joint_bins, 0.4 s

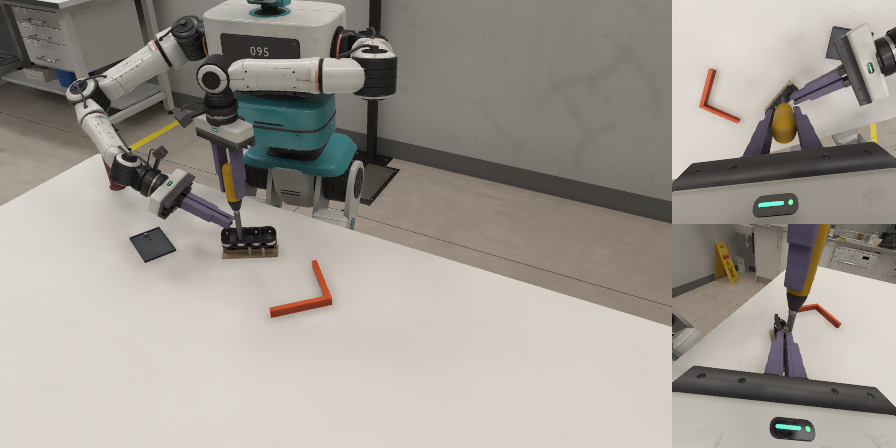R joints 60 47 -84 99 -47 39 -79, 419 5 85, -5 91 -42, 100 6 0, 4. L joints 102 20 -93 98 -79 90 57, 426 39 183, 0 -1 -100, -36 -93 0, 36. Torso joints 314. Base. Camera 1291 561 799, -77 -25 -59, -30 95 -2

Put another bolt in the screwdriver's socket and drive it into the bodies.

128 128 128 128 128 128 128 1 128 129 128 129 128 128 128 0 128 128 128 128
